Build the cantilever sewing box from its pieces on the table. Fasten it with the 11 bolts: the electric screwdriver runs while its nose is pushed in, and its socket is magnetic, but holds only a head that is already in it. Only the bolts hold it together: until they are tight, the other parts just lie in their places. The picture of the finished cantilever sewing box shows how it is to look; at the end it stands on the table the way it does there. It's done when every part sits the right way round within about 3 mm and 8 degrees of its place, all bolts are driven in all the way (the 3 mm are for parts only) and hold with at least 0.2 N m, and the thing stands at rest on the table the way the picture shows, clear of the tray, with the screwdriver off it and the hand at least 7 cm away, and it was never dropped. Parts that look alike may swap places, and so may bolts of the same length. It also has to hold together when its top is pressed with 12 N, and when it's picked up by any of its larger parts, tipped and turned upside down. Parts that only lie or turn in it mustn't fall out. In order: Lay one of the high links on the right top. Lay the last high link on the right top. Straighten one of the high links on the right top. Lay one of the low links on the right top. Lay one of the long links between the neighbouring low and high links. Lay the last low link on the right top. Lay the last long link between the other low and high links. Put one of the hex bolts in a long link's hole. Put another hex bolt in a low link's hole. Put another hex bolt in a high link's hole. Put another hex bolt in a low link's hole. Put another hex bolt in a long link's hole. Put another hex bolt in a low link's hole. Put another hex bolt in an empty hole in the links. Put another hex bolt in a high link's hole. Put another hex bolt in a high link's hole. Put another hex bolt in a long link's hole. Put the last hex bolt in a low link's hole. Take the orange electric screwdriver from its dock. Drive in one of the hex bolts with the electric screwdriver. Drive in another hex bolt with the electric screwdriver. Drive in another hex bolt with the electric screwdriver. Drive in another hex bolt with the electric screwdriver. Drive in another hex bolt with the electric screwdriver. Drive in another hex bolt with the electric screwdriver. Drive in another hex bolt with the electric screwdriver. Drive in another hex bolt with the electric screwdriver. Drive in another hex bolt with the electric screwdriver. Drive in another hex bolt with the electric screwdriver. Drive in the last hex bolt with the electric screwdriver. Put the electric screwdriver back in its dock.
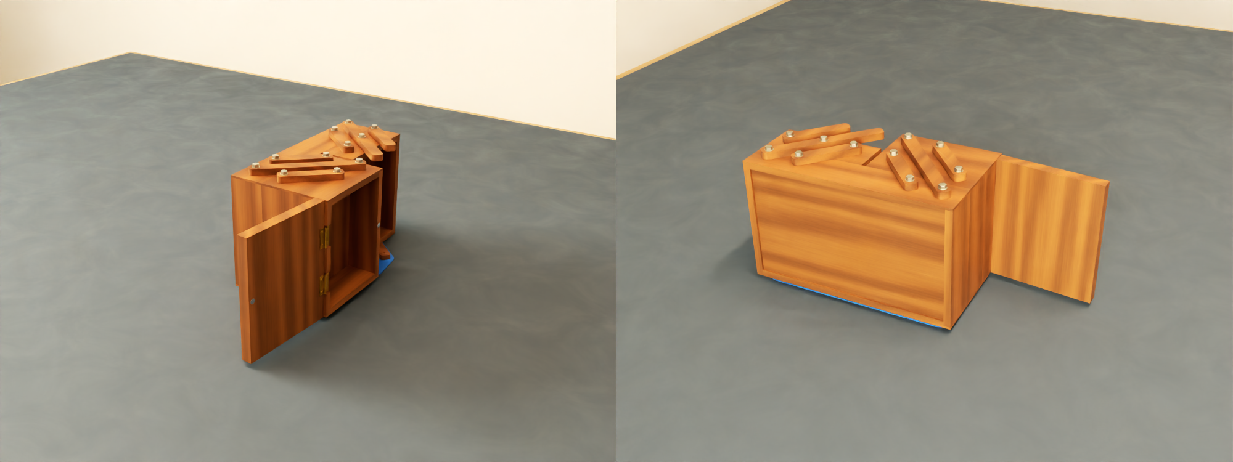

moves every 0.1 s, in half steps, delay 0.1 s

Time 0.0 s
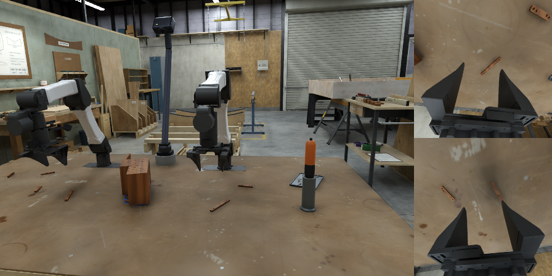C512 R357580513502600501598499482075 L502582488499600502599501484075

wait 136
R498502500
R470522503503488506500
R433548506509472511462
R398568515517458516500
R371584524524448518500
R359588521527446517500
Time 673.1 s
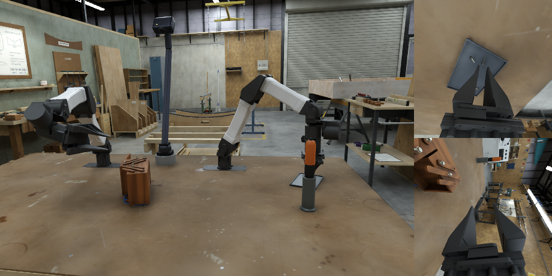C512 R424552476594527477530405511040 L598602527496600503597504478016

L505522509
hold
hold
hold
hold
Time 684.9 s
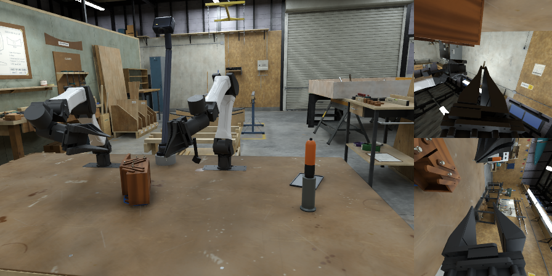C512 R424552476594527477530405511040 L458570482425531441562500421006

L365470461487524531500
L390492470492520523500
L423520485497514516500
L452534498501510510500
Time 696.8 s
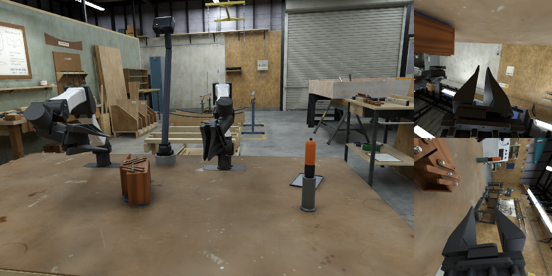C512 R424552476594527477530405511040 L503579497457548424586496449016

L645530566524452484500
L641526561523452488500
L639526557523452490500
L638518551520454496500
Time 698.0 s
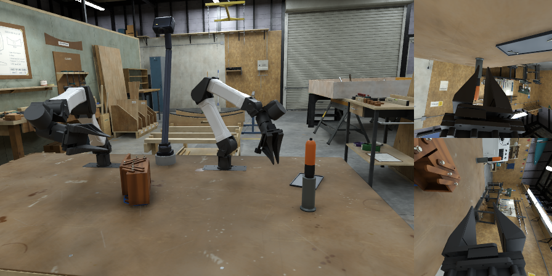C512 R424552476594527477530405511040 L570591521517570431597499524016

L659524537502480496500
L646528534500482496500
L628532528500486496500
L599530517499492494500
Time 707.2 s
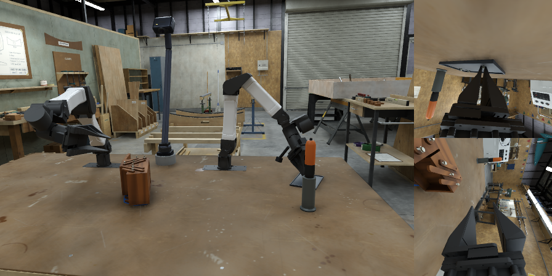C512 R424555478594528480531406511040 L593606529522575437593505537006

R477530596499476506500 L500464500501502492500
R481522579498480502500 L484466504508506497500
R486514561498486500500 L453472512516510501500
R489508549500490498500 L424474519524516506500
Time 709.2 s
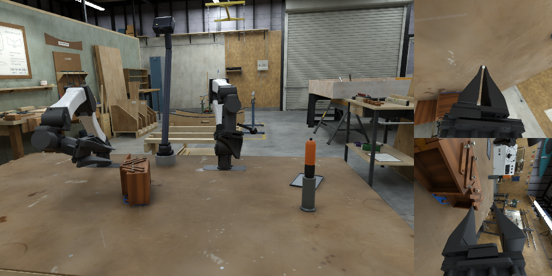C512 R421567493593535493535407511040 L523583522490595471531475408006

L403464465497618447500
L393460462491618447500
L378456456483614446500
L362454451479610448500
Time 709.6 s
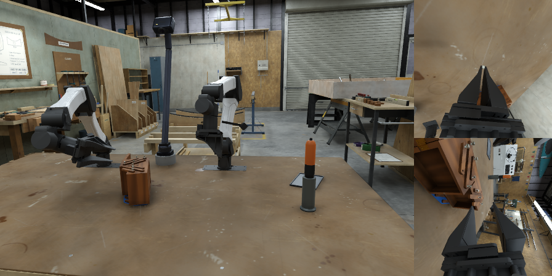C512 R421567493593535492535407511040 L506579519494597475471474408006

L354454450475602449500
L352452450472592451500
L354452454472582453500
L355450458472574453500
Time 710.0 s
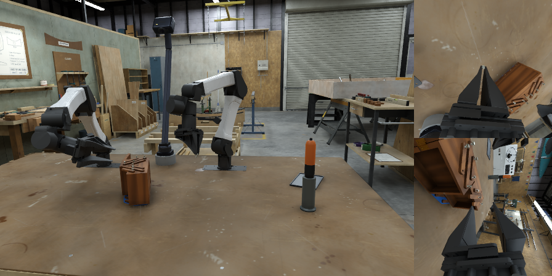C512 R421567493593535492535407511040 L485575514501595469426480436006

L353450460472568455500
L355456462472560455500
L356462467474554455500
L354468468474548457500
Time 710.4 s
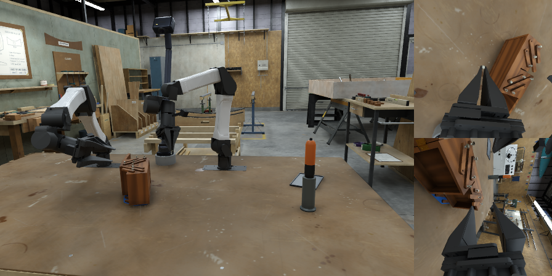C512 R421567493593535492535407511040 L463570510505591458407489465006

L352476472477542462500
L354484474479536468500
L360496477480528476500
L373508478481522484500
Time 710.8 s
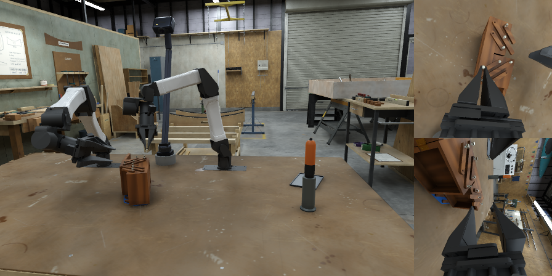C512 R421567493593535492535407511040 L438567507508585447401500485006

L403518483485516489500
L435526488489512491500
L467532493493508489500
L488534495495506489500
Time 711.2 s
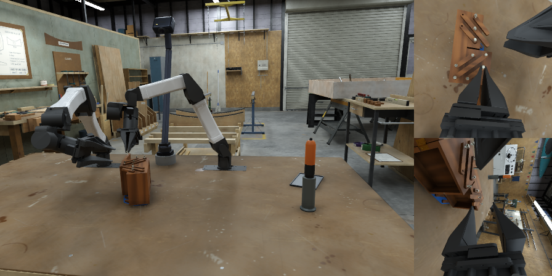C512 R421567493593535492535407511040 L427570505508582444401503490006

L494530497497506490500
L498528500
hold
L500524500
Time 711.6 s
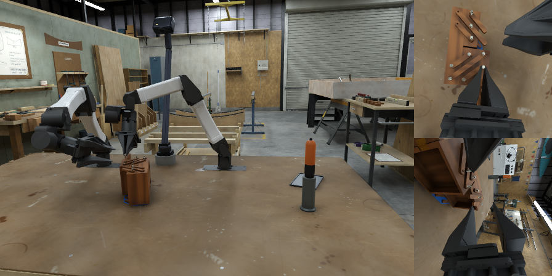C512 R421567493593535492535407511040 L427573505509582443401505491006

L498518500
hold
hold
hold
hold
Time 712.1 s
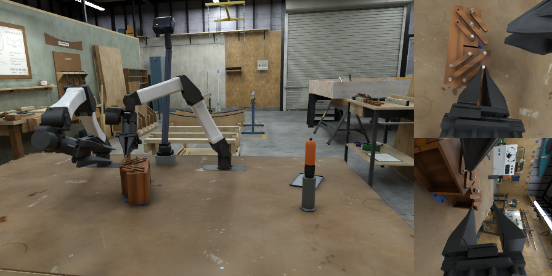C512 R421567493593535492535407511040 L427573505509582443401505491006

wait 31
L498510500496500496500
L500502498498494502500
L502498498497490506500
L502496498497490508500
hold
hold
L500500498500496502500
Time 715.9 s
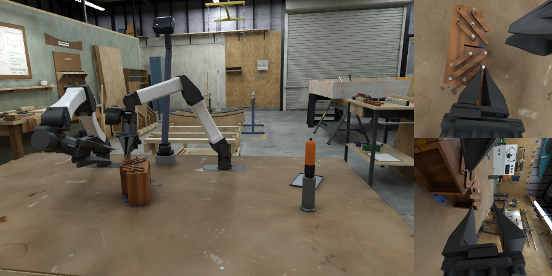C512 R421567493593535492535407511040 L427573505509582444401504489006

L498510498500496500500
L498518498500498496500
L496522500
L498524500501500492500
L504522500501500488500
hold
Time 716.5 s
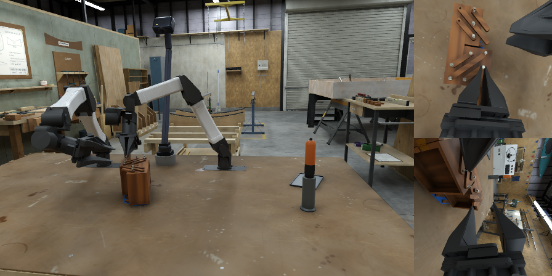C512 R421567493593535492535407511040 L427574505511582444401505488006

L496512496498500496500
L489508493496500502500
hold
L492508495496500500500
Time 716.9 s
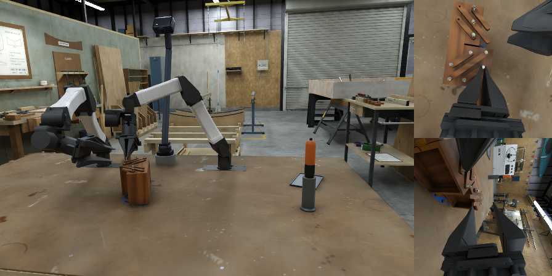C512 R421567493593535492535407511040 L427575505511582444401505488006

L504510498499500492500
L514512501499500488500
L516512501499500486500
L510512499499498490500
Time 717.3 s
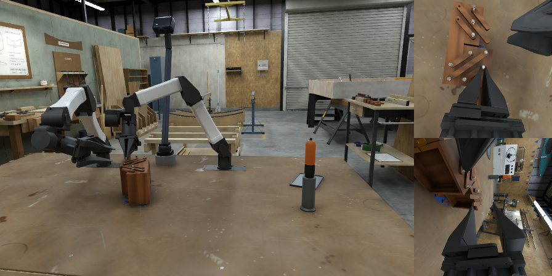C512 R421567493593535492535407511040 L427575505511582444401506489006

L497510494496498498500
L487508491494498503500
L485508491
L491508491494500499500
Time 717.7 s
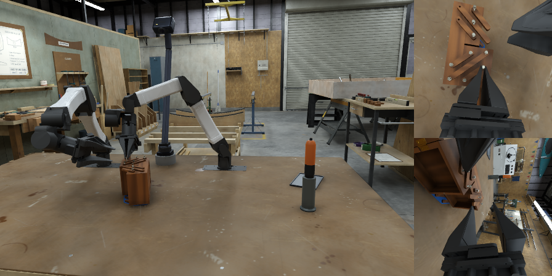C512 R421567493593535492535407511040 L427575505511582444401505488006

L508510497497500490500
L516512499499500486500
L510516499501500490500
L504520498503500492500
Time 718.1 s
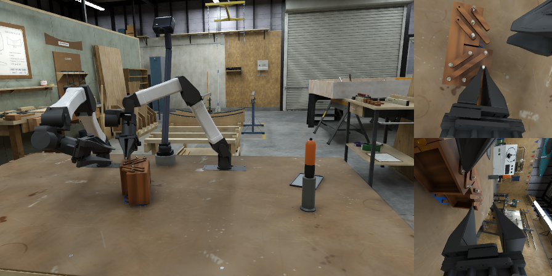C512 R421567493593535492535407511040 L427575505511582443401506488006

L500520500
hold
L498520500501500494500
hold
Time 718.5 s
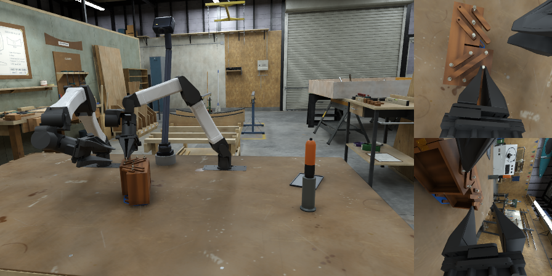C512 R421567493593535492535407511040 L427575505512582444401506488006

hold
hold
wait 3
L500508500500500498500
L500502498500500500515
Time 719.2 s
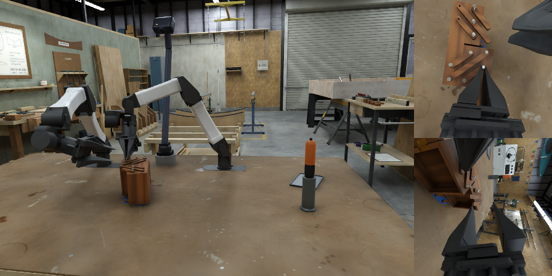C512 R421567493594535492535407511040 L427575505512582444401506488006

L500498498500500500508
hold
hold
hold
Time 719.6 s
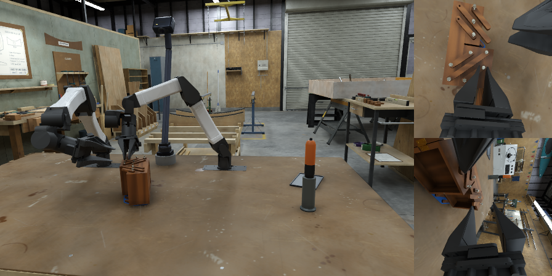C512 R421567493594535492535407511040 L427575505512582444401506488014

hold
hold
hold
hold
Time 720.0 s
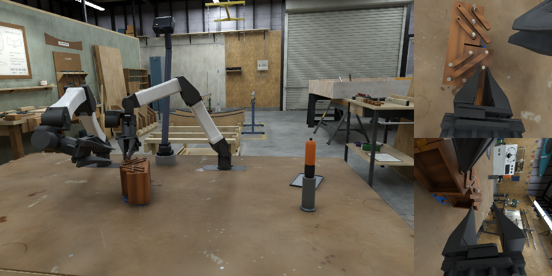C512 R421567493594535492535407511040 L427575505512582444401506488014

hold
hold
hold
hold
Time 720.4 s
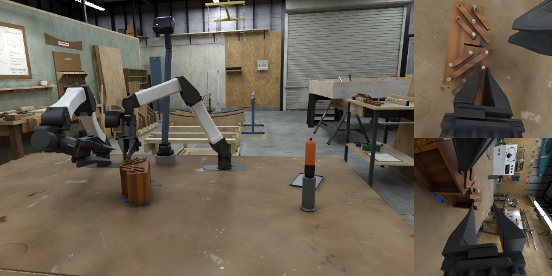C512 R421567493594535492535407511040 L427575505512582444401506488014

hold
hold
hold
hold
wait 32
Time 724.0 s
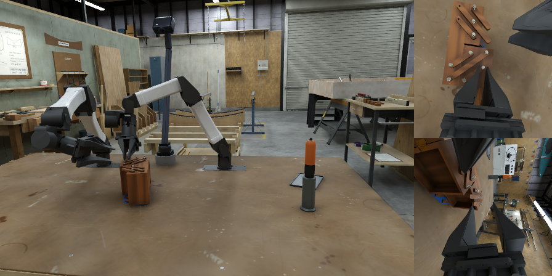C512 R421567493594535492535407511040 L427575505512582444401506488014

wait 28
L500490500498500502500
L500474500497500506500
L502464498497500510500
L502460498
L504454498497498512500
L512448499501494514500
L522450502504490516500
L536458503508486521500
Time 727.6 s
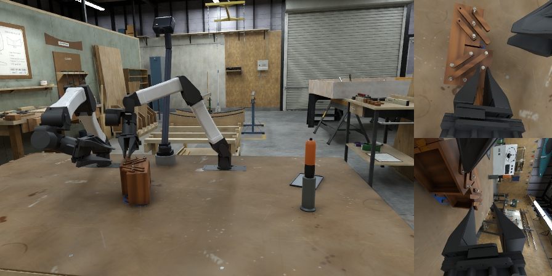C512 R421567493594535492535407511040 L428573505511582444401505488014

L562466508514480527500
L596476509517474530500
L629492516523466530500
L645504518527460533500
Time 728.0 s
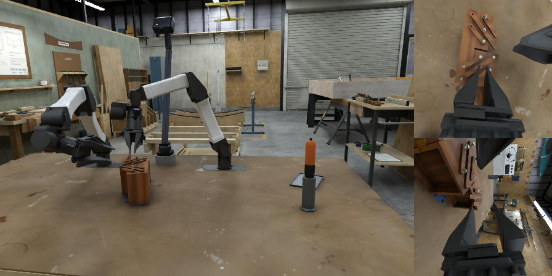C512 R421567493594535492535407511040 L442570505509587451403497477014

L647514520529454535500
L645522522531448537500
L642532525531442539500
L638538527532436541500
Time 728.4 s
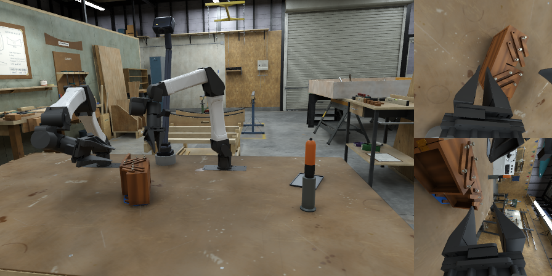C512 R421567493594535492535407511040 L461572506508592462410490457014

L634540529530430545500
L630538524530422549500
L625534520525414553500
L623530515523406554500
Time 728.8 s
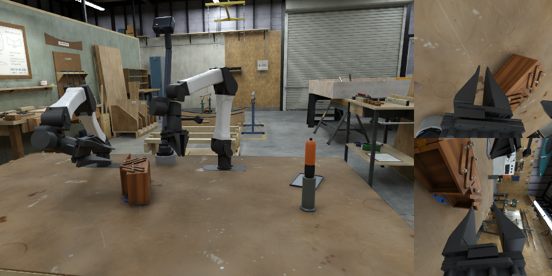C512 R421567493594535492535407511040 L486577508501597477437483424014

L619530513519400556500
L615530511515394558500
L614528505511390557500
L611528498505388557500
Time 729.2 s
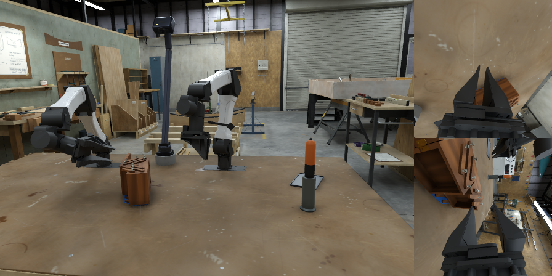C512 R421567493594535492535407511040 L503580509492598481480479404014

L612532488501388556500
L614536483497388556500
L616536479491390555500
L623532473485392555500
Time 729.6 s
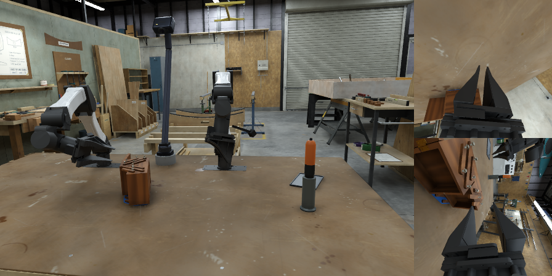C512 R421567493594535492535407511040 L525584507483594471545481413014

L627530472481396552500
L629530472477402550500
L637524473472410546500
L645514469466418539500
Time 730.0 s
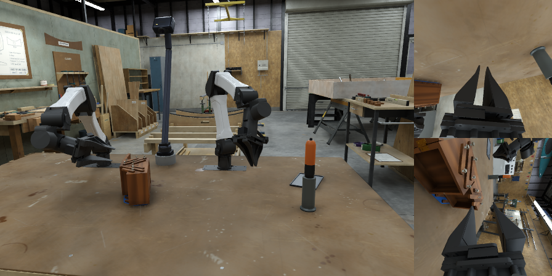C512 R421567493594535492535407511040 L544587506483588456580487442014

L652512468465426535500
L656514466463434529500
L658514464464442525500
L658516466466450519500
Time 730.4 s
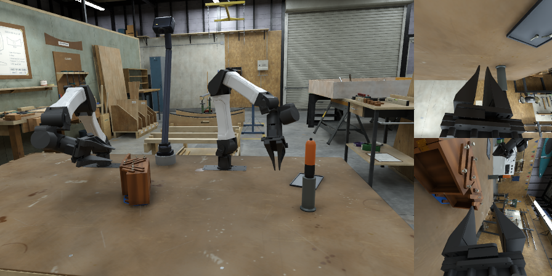C512 R421567493594535492535407511040 L565592506489581442597496476014

L645524473471458513500
L626530482475468510500
L593538489481476510500
L557544495487484511500
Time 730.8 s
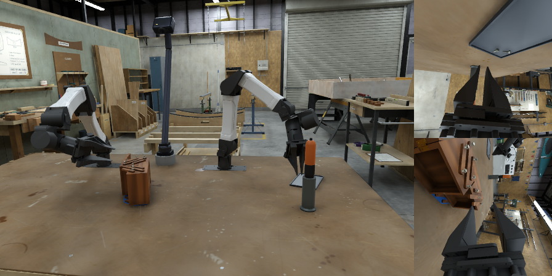C512 R421567493594535492535407511040 L585599506496575434600501496014

L530542497491490509500
L514534495493494507500
L507524495495496508500
L498522498
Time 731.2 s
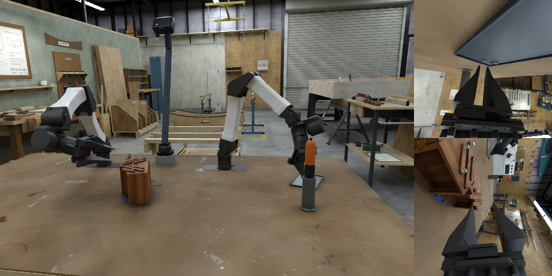C512 R421567493594535492535407511040 L587603506497574432600503498014

hold
L494518501
hold
hold
hold
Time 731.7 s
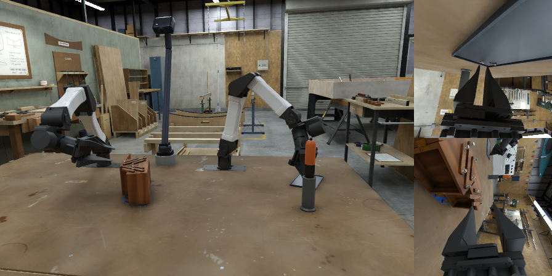C512 R421567493594535492535407511040 L588603506497573432600503499014

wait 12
L494508501499496508500
L498500500499492506500
L498496500
hold
hold
L500498500
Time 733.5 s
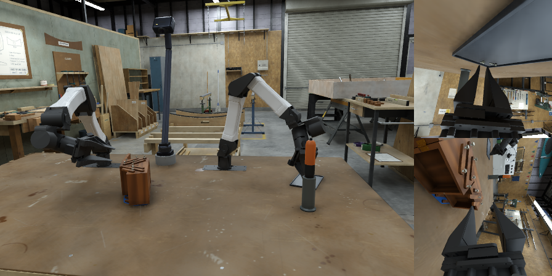C512 R421567493594535492535407511040 L587603506497574432600505500014

L498508500501496506500
L496520502503496508500
L496524502503498508500
L496526502
L498526504503500506500
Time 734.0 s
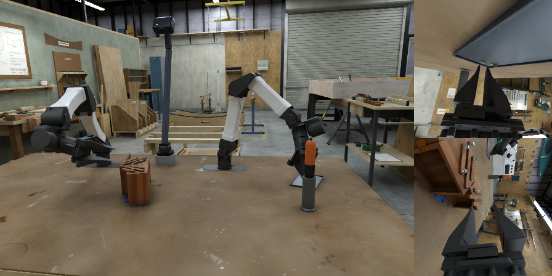C512 R421567493594535492535407511040 L587604506496574433600506501014

L498520502
L500518502502500504500
L498518502
hold
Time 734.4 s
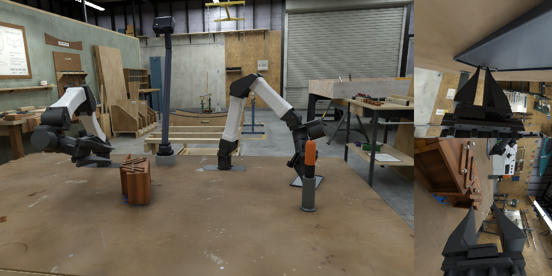C512 R421567493594535492535407511040 L587606506495574433600508501014

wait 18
L500514500
L500506500500500502500
L502500500500500500486
hold
L500500500500500500500
hold
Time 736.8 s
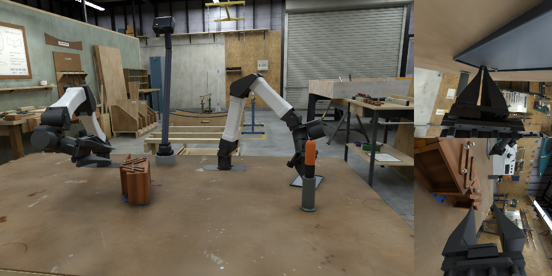C512 R421567493594534492535407511040 L587606506495574433600507501005

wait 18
L502500500
L504490498498500498500
L506478497497500494500
L506472497495500491500
L509466495
L512466501495494491500
L515470511499486494500
L512482519500484496500
L510494525500482498500
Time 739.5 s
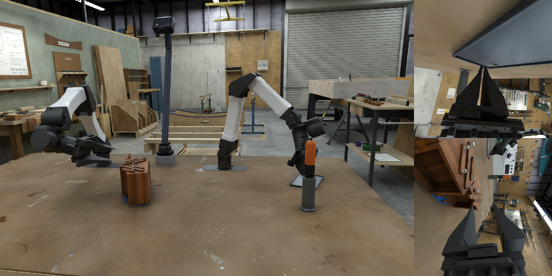C512 R421567493594534492535407511040 L587603506497573432600505502005

L504516526504484502500
L496536526505488507500
L494540518507492507500
L495538514
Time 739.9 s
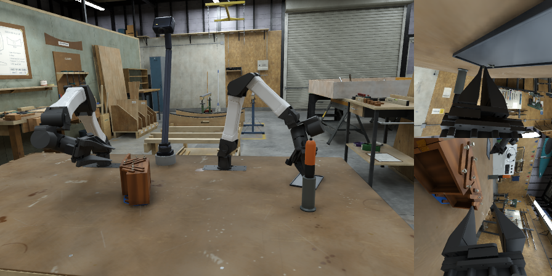C512 R421567493594534492535407511040 L587604509499574433600507507005

L497534512506494505500
hold
hold
hold
